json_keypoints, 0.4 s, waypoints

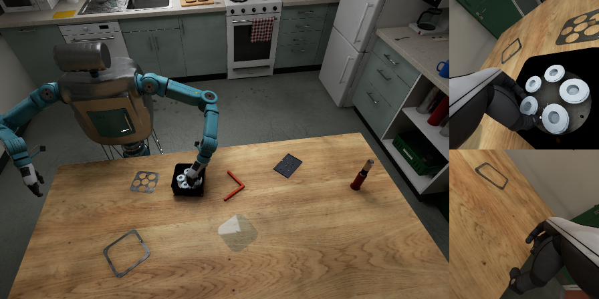R 479 -290 900, 0 0 -100, 97 26 0, 38, tips 15 11 114, 15 84 115, 6 44 74. L 483 414 823, 1 -2 -100, -70 72 -2, 24, tips 15 -19 124, 15 -72 125, 6 -44 69. Base. Camera 1250 499 1902, -66 6 -75, 12 99 -3
{"right": {"points": [479.5, -290.2, 1019.8, 451.4, -298.0, 899.8, 507.4, -282.9, 899.7], "thumb": [15.1, 10.6, 113.9], "index": [14.7, 83.6, 114.8], "middle": [6.3, 43.6, 74.2]}, "left": {"points": [482.1, 416.1, 942.8, 467.7, 429.7, 822.4, 498.3, 398.4, 823.2], "thumb": [14.8, -18.9, 124.3], "index": [15.2, -71.7, 125.3], "middle": [6.4, -43.5, 69.1]}, "base": [0.0, 0.0, 0.000]}

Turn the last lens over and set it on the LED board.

{"right": {"points": [479.4, -290.3, 1019.8, 451.4, -298.1, 899.8, 507.2, -283.0, 899.8], "thumb": [14.8, 10.5, 113.5], "index": [14.8, 83.6, 114.8], "middle": [6.3, 43.8, 73.7]}, "left": {"points": [482.1, 416.1, 939.8, 472.9, 424.4, 819.6, 493.1, 403.7, 820.1], "thumb": [14.9, -23.4, 123.6], "index": [15.7, -67.1, 124.5], "middle": [6.4, -43.5, 70.1]}, "base": [-0.2, 0.2, 0.000]}
